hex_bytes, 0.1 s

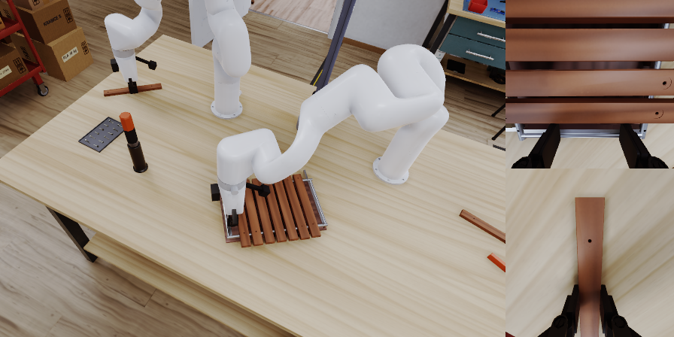R -420 861 1088, 0 100 0, 31 0 -95, 26. L -1 837 511, 1 100 0, 18 0 -98, 76. Camera 887, 6 78 62, 100 -8 0

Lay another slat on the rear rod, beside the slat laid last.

8007FD7D6800800800FFF8008007F4800800800265
